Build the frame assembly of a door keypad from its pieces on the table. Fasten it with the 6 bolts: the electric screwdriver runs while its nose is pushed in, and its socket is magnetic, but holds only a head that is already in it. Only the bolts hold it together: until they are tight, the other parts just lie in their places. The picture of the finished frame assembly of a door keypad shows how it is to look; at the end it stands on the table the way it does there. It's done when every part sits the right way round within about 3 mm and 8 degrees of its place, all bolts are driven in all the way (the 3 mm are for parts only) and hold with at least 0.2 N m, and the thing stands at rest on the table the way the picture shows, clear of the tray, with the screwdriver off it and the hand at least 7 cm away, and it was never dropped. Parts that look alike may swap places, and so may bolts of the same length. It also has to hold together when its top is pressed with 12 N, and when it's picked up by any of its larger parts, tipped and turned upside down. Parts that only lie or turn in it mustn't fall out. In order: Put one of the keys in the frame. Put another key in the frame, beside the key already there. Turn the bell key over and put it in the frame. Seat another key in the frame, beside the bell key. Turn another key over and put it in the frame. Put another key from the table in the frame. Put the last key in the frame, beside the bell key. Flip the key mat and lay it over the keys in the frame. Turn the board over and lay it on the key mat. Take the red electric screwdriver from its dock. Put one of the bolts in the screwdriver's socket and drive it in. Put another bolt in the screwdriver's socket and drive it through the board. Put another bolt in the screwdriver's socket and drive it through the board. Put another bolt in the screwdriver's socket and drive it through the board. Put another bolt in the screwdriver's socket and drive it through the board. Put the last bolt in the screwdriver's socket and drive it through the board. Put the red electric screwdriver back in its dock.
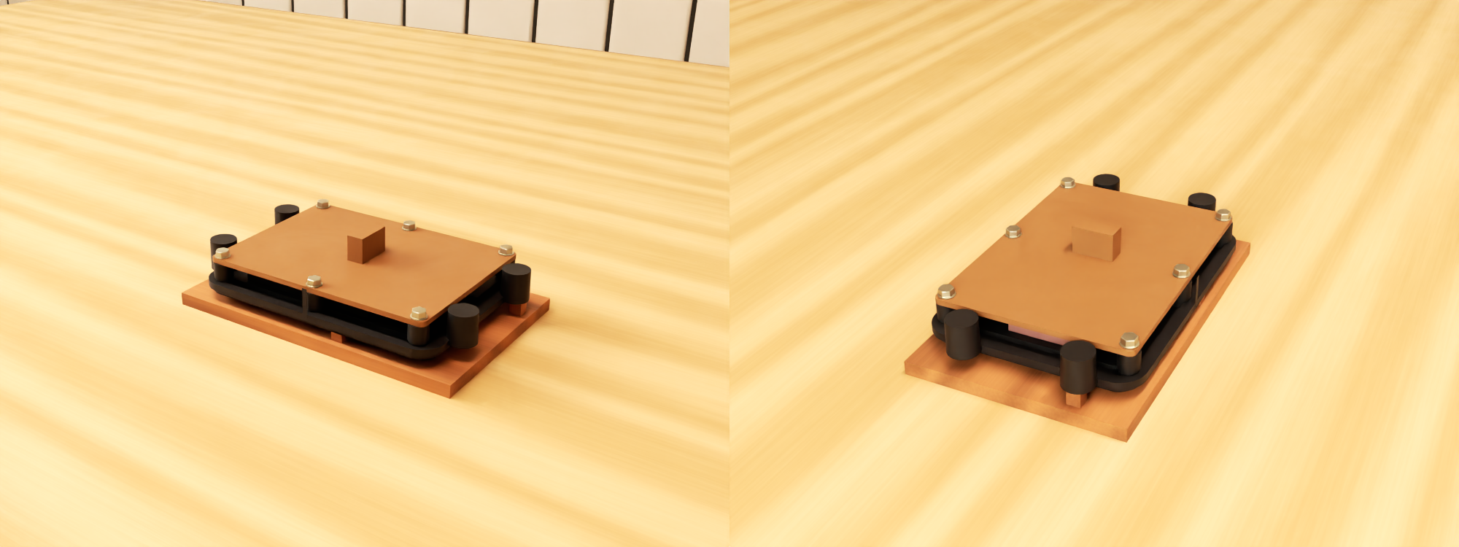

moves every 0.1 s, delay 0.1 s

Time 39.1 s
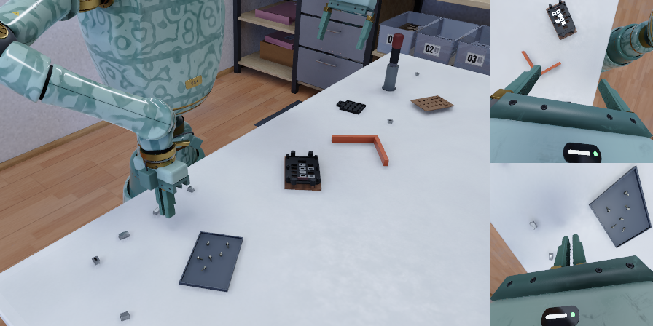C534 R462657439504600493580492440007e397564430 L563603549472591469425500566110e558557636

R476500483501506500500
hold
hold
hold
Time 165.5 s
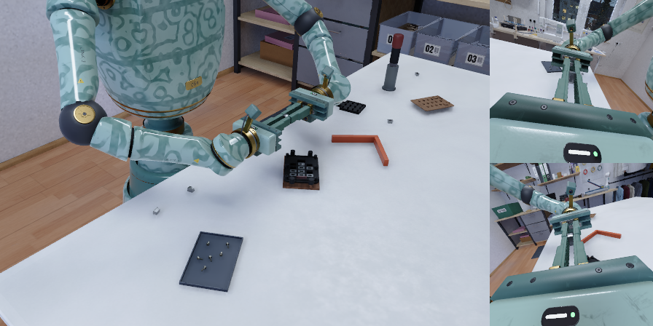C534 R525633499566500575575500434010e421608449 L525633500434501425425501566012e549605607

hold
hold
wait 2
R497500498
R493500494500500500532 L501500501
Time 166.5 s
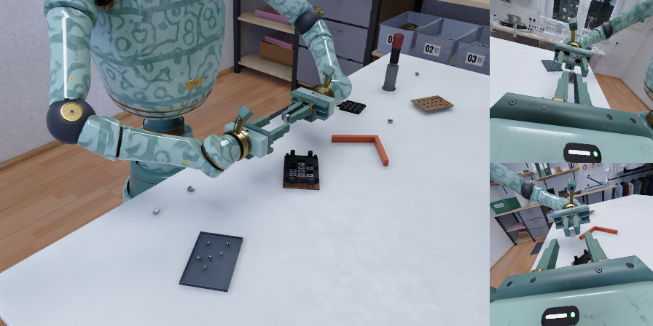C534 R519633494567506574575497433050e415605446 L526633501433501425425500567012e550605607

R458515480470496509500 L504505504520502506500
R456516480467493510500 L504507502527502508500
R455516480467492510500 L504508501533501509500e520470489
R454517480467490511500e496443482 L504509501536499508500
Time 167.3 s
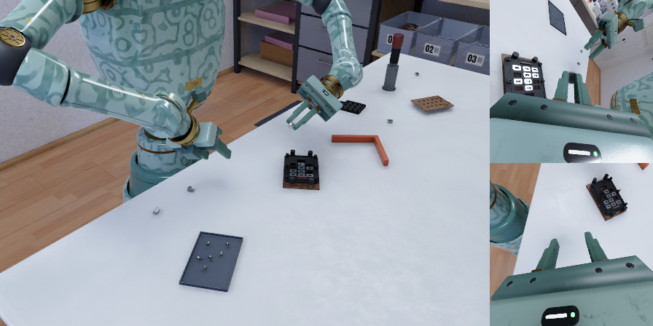C534 R482647477541579546590473466050e403565429 L530639502430542442431439539012e562586599

R455518478471486517500e502499500 L503510502532488499500
R456518479473486517500e505502500 L503510502530486498500
R460517481479488515500 L504509501528482496500
R465518484485491512500e502508501 L504509500527480494500
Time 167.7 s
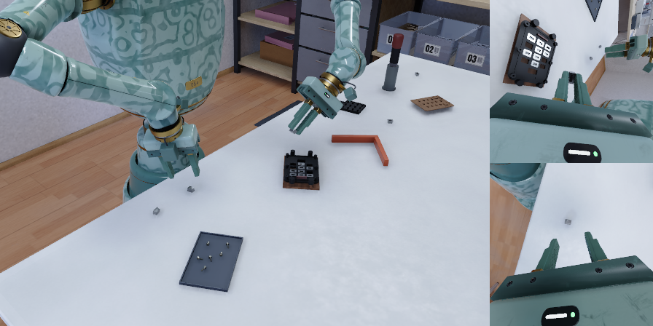C534 R463654468514598515599487495050e402563429 L531643503438565456429430495012e565573590

R473517488490494508500 L503509500525477493500
R482513492495497505500 L503510501524474492500
R491507496 L503510502521472491500e490462462
R496503499 L504509502519470489500e486466461
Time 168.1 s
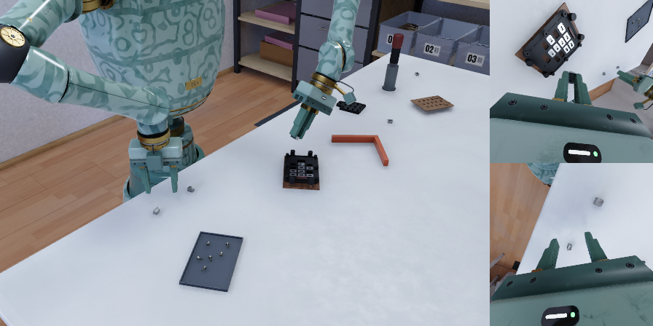C534 R452661463501600501600499506050e402566429 L532648503459585467433447448012e565557578

L504508501516468488500e484475464
Re498502501 L504508501514467488500e486489471
L503510500511469489500e491504480
L504513501508472490500e495516487
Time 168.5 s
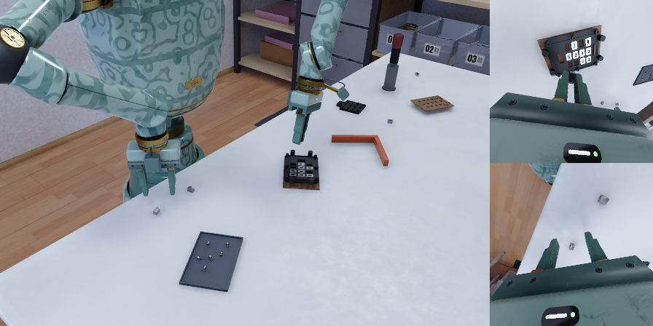C534 R451662463500600501600500506050e401566430 L534652503487596477459473413012e559547564

L505514501505477491500e497521492
L506515502503484494500e500522497
L505514503502491497500e501521501
L504510502
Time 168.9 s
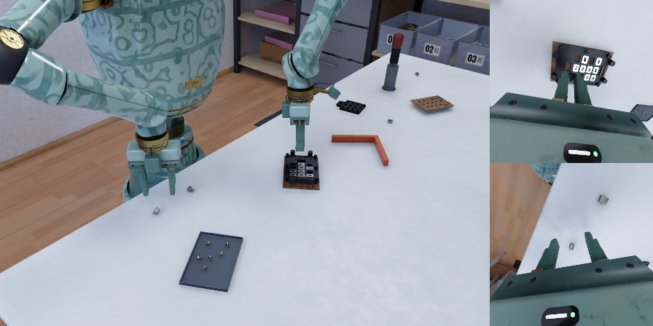C534 R451662463500600501600500506050e401567430 L536657503504599484485485402012e558555560

L502505501e501510504
L500503501
hold
hold
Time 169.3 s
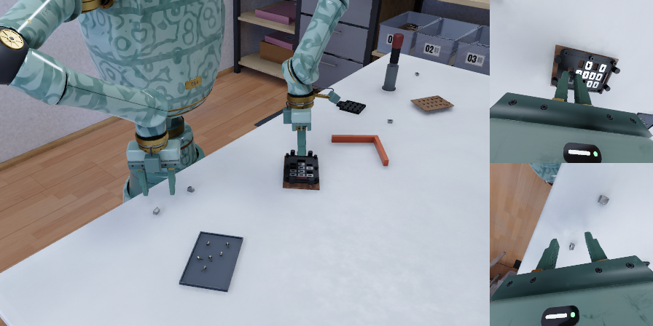C534 R451662463500600501600500506050e401567430 L538661504507599485490486401012e559560561

hold
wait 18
L500501500e501504502
L500502500500500499500
L500502500e501508503
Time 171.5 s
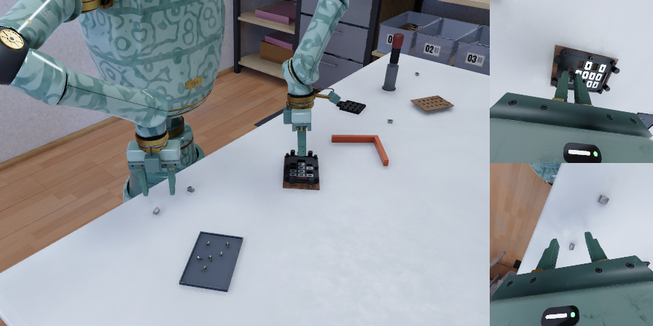C534 R451662463500600501600500506050e401567430 L538661504507599485490486402012e559560561

L500503500
L500504500
L500505500
L500504500
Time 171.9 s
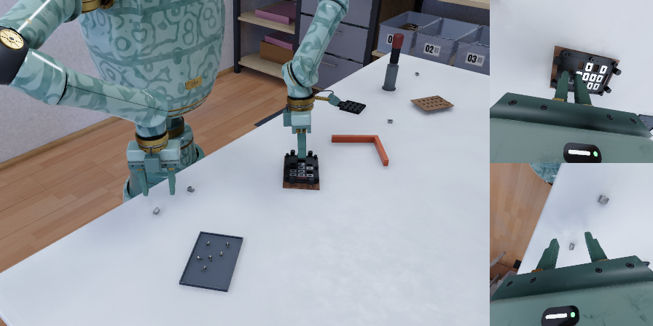C534 R451662463500600501600500506050e401567430 L538663503507599485490486402012e559563562

L500503500
L500503500
L499503500
L499503500
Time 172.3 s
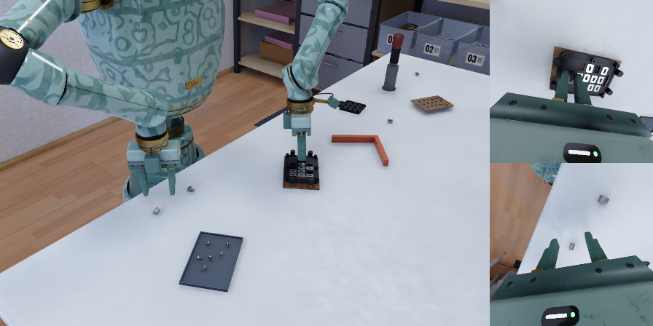C534 R451662463500600501600500506050e401567430 L538665503507599485490486401012e559564562

L499502500
L500500500
hold
hold
hold
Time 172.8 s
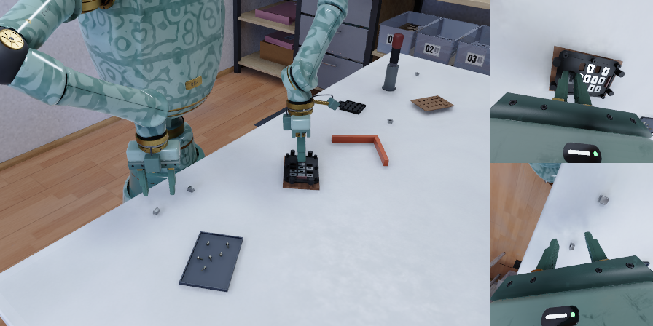C534 R451662463500600501600500506050e401567430 L538665503507599485490486402012e558565562

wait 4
L499500501
L499500502500501499500
L499500503
L499500502500500500500
L499501502501499501500
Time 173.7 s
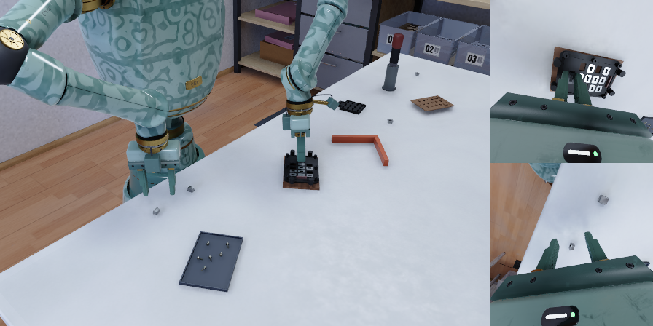C534 R451662463500600501600500506050e401567430 L538665504508599485489486402012e558565562

L499501502504500502500
L499501502506500503500
L499501501507500503500
L500501500507500503500
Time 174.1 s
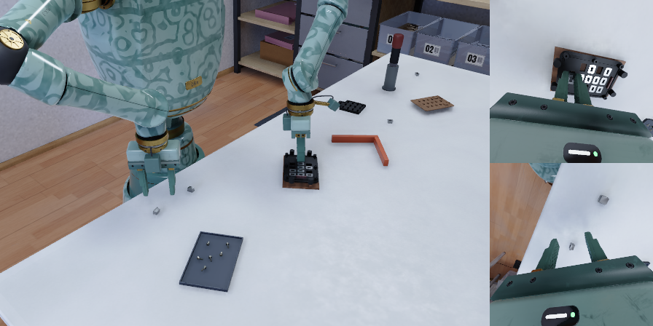C534 R451662463500600501600500506050e401567430 L537666504506599489489489401012e558565561

L500500500507500504500
L500499500505500503500
hold
hold
